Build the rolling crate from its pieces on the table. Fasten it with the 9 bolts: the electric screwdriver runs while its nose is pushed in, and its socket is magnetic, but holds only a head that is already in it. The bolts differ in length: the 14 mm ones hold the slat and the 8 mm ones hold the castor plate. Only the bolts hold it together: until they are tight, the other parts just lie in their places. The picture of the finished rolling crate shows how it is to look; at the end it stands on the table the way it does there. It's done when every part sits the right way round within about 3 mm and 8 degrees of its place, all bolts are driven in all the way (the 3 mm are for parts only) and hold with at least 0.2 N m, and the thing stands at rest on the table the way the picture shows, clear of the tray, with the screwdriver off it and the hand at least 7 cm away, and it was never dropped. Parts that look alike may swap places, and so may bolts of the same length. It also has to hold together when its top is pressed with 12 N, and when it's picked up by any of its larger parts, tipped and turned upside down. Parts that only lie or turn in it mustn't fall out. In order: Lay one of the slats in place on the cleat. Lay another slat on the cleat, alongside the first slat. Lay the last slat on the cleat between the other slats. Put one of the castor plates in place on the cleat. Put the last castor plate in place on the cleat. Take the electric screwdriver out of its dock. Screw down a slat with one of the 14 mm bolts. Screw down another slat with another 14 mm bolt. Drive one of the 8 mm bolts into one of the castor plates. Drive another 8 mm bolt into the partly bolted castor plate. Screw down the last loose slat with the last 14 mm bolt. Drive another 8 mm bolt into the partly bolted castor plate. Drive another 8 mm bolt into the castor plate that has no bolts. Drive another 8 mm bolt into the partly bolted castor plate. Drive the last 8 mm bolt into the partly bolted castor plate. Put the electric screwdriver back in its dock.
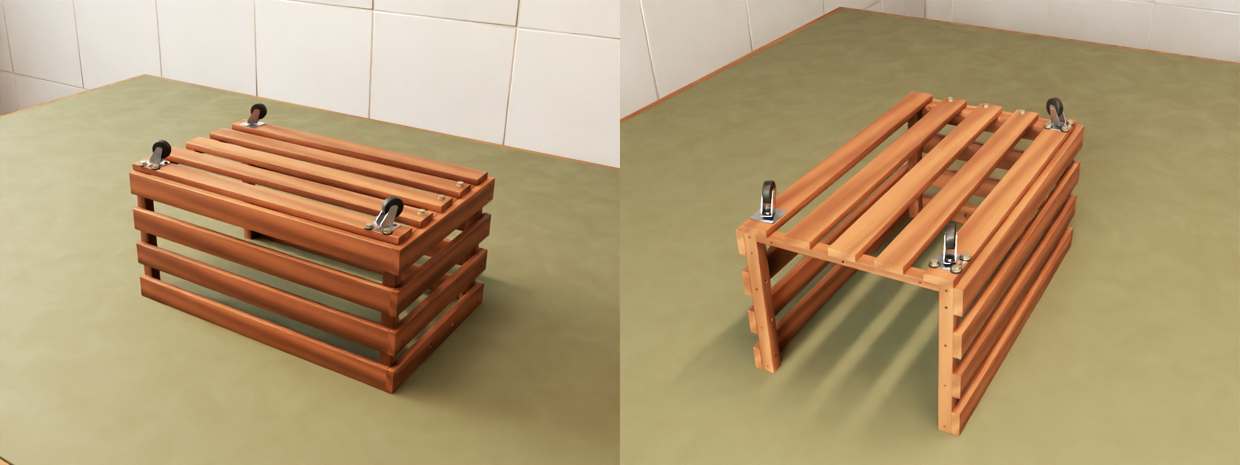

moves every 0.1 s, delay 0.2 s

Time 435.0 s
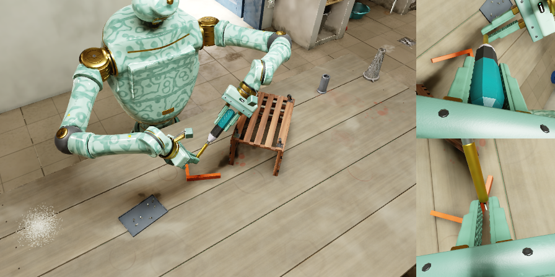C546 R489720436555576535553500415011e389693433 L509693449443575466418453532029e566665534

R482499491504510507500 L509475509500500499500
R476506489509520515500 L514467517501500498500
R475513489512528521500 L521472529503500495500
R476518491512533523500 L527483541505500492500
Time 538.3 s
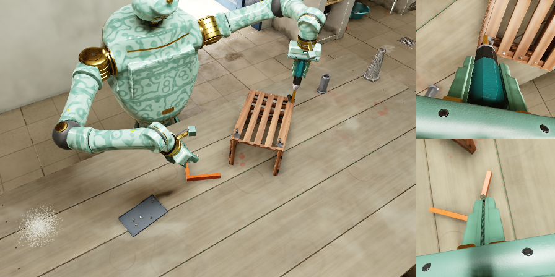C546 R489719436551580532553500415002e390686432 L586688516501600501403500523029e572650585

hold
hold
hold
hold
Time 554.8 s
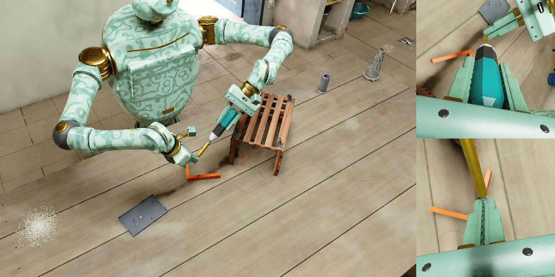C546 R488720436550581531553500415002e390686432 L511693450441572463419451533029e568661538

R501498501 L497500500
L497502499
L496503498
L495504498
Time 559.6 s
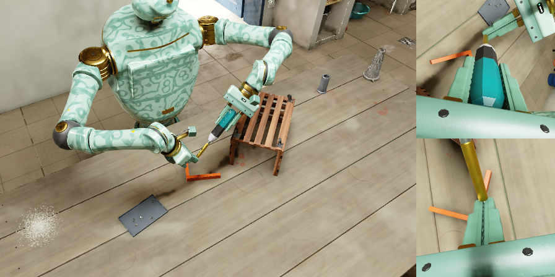C546 R489720436550581531553500415001e390686432 L510693450441572463419451533029e567662538

hold
hold
hold
hold
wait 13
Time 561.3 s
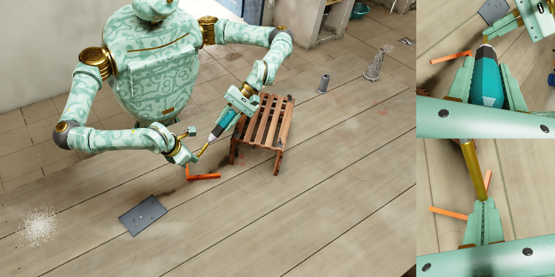C546 R489720436550581531553500415001e390686432 L510693450441572463419451533029e567662538

hold
hold
hold
hold
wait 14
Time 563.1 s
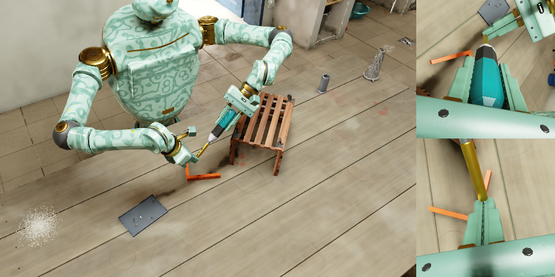C546 R489720436550581531553500415001e390686432 L510693450441572463419451533029e567662538

hold
hold
hold
hold
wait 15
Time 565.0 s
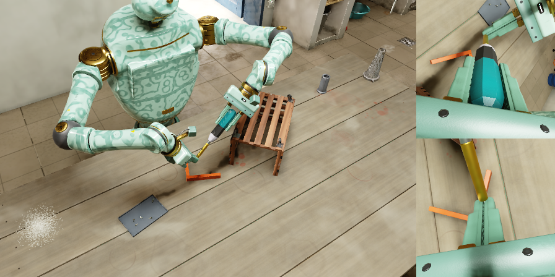C546 R489720436550581531553500415001e390686432 L510693450441572463419451533029e567662538

hold
hold
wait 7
R501499501500500500514
R501499501500500500509
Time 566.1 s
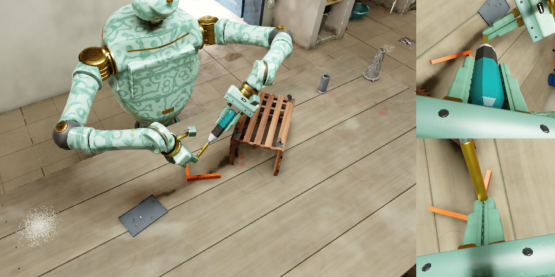C546 R489720436550581531553500415001e390686432 L510693450441572463419451533029e567662538

hold
L499499501
R499499501
hold
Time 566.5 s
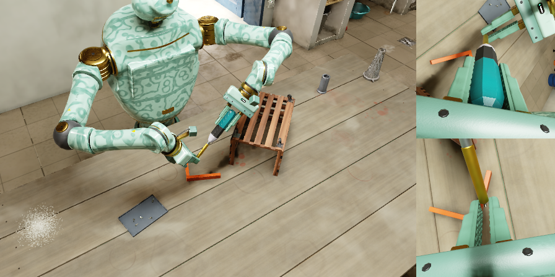C546 R489720436550581531553500415011e391686432 L510694450441572463419451533029e567662538

R498498500 L501497502
R494495497 L505493504
R487496493502504503500 L511487509500500499500
R480501490506514509500 L519479517502500497500
R475509488509525516500 L527473524504500494500
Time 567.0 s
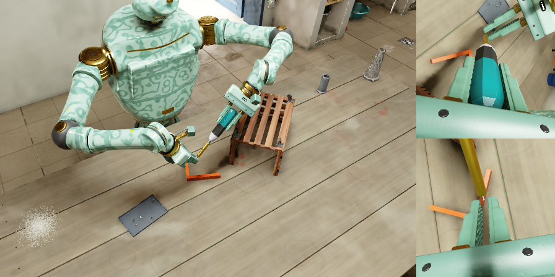C546 R487719435550581531552501415009e390686432 L511692451441572463419451533029e568662538

R475515488510532520500 L532471530505500491500
R476519489511536521500 L536472533506500490500
R476520489510538520505 L538475536507500489500
R476521489508538520503 L540479538508500489500
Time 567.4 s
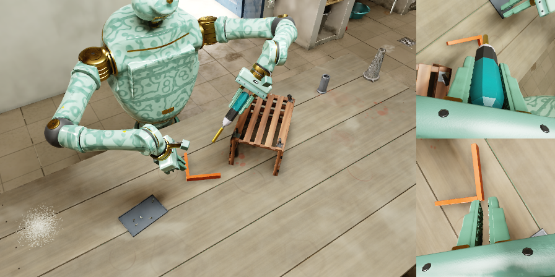C546 R477723430541588525514521403009e385684432 L523682461449580468415458530029e570654546

R476521489507539519500 L539483540507500489500
R476521490505540518500 L539487541507500489500
R476521489504541517500 L540493541507500488500
R476520489502542516500 L541498540508500488500e499489528
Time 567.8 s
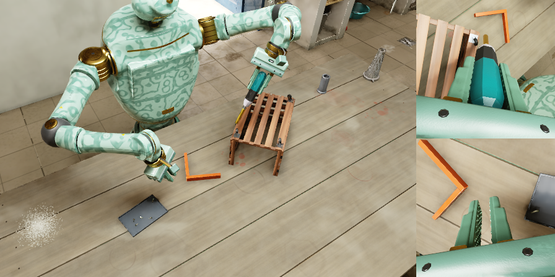C546 R467733425528595517454528416012e382684432 L540674477463590477409469527029e570646557

R477520489500542515500 L542501540508500489500
R477520489499542515500 L542501541507500489500
R478519490498540513505 L542501542507500489500
R480520491497536510500 L542500542507500489500
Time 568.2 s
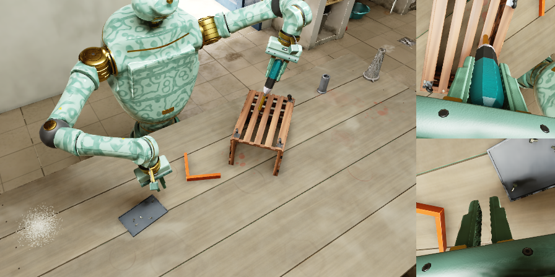C546 R457741420513599507409514460012e380686433 L557674494478597487405482524029e570642569

R486524494497525507497 L540500540507500489500
R492526496498514504500 L537502536507500490500
R497521498499506502500 L530509529506500492500
R499512499 L521513520504500494500
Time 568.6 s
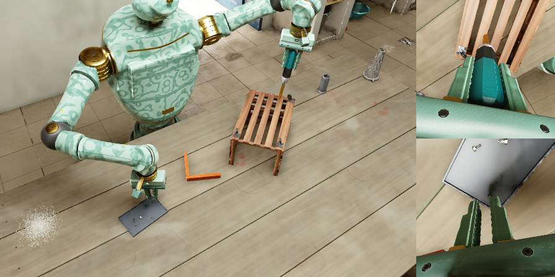C546 R450751417501600501400501504014e379689434 L575675511494600496403495523029e570642580

L511513511
L503509504
hold
L499500500
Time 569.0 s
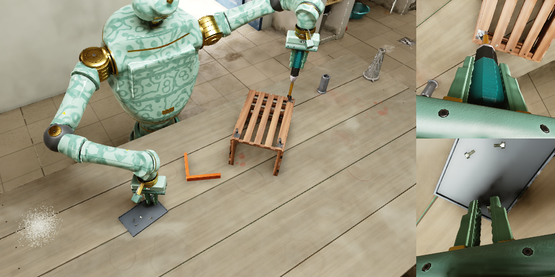C546 R449756417500600500400500507014e380692434 L582680518500600501403500523029e570644586

hold
hold
hold
hold
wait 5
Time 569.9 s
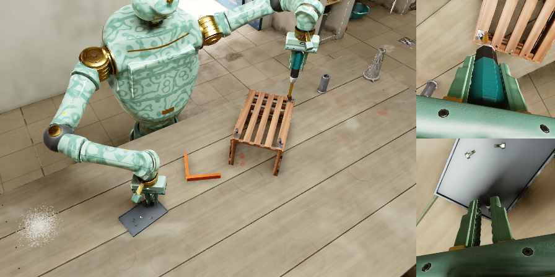C546 R449756417500600500400500507014e380692434 L582681518500600501403500523029e570645586

hold
hold
hold
hold
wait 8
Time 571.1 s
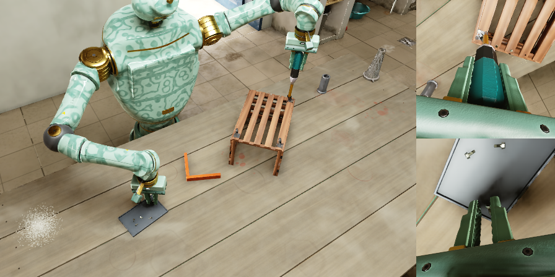C546 R449756417500600500400500507014e380692434 L582681518500600501403500523029e570645586

hold
hold
hold
hold
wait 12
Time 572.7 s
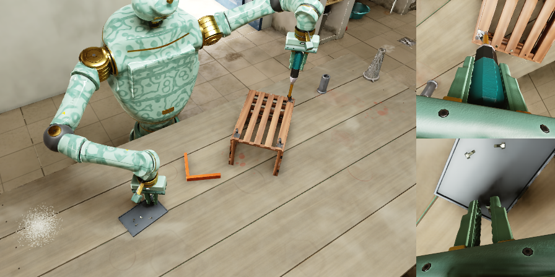C546 R449756417500600500400500507014e380692434 L582681518500600501403500523029e570645586

hold
hold
hold
hold
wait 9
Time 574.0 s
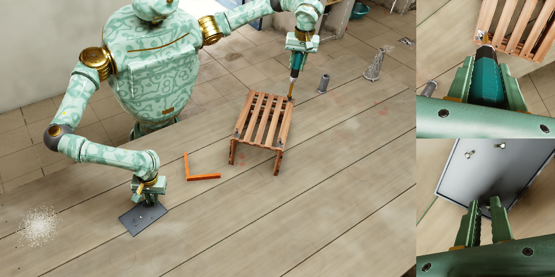C546 R449756417500600500400500507014e380692434 L582681518500600501403500523029e570645586

hold
hold
hold
hold
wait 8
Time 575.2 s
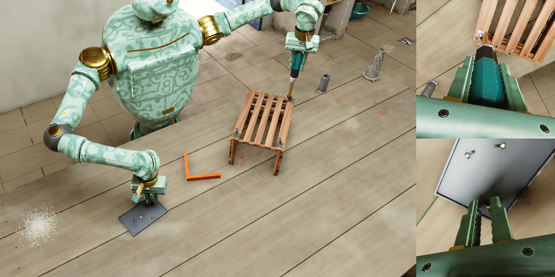C546 R449756417500600500400500507014e380692434 L582681518500600501403500523029e570645586

hold
hold
hold
hold
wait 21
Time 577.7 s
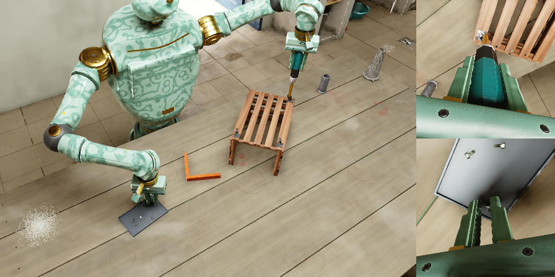C546 R449756417500600500400500507014e380692434 L582681518500600501403500523029e570645586

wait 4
L499499500
L499500500
L499502500
L500503501
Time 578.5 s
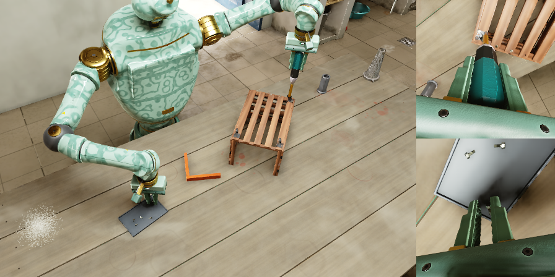C546 R449756417500600500400500507014e380692434 L582681517500600501403500523029e570645586

L499503501
L499503500
L499503500
L499504501
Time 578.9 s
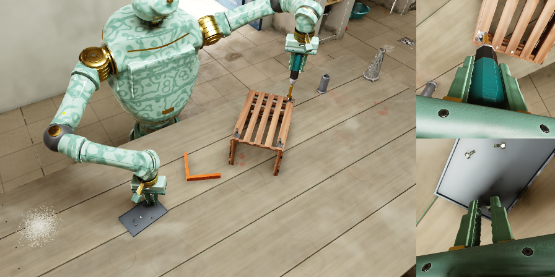C546 R449756417500600500400500507014e380692434 L582683517500600501403500523029e571646586

L499503501
L499502501
L499501501
L500501501
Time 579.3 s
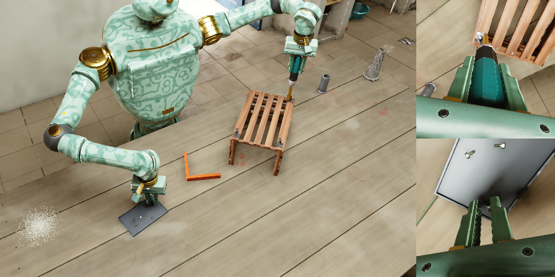C546 R449756417500600500400500507014e380692434 L582685517500600501403500523029e571647587

L500501500
L500501500
hold
hold
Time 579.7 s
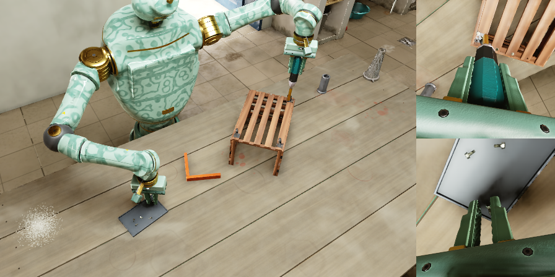C546 R449756417500600500400500507014e380692434 L582686517500600501403500523029e571648587

L499498501
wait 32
L499498500
L499500500
L499502500
L500504501
L499504501
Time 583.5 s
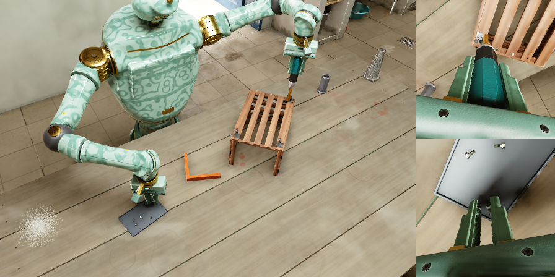C546 R449756417500600500400500507014e380692434 L582686517500600501403500523029e571648587

L499504500
hold
L500503500
hold
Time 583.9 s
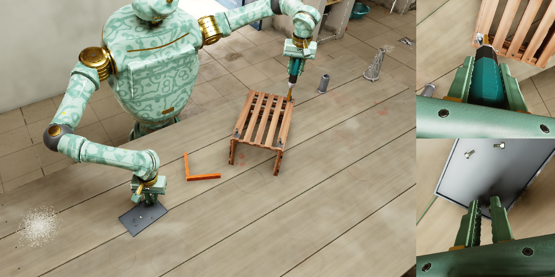C546 R449756417500600500400500507014e380692434 L582687517501600501403501523029e571649587

hold
hold
hold
hold
